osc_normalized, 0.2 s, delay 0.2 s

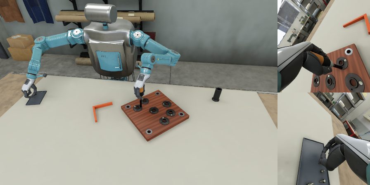R 579 -456 781, 6 -2 -100, 95 -29 6, 0, tips 18 40 106, 19 53 108, 7 45 64. L 581 333 890, 6 9 -99, -94 34 -2, 20, tips 16 -22 125, 25 -59 126, 7 -55 126. Base. Camera 1351 481 1550, -76 -16 -63, -18 98 -3

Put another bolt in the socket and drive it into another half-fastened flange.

[-0.005, 0.138, 0.139, -0.133, 0.000, 0.326, 1.00, 0.000, 0.000, 0.000, 0.000, 0.000, 0.000, 0.000, 0.000, 0.000, 0.001, 0.001, 0.007, 0.000, 0.000, 0.000, 0.90, 0.000, 0.000, 0.000, 0.000, 0.000, 0.000, 0.000, 0.000, 0.000, 0.000, 0.000, 0.000]
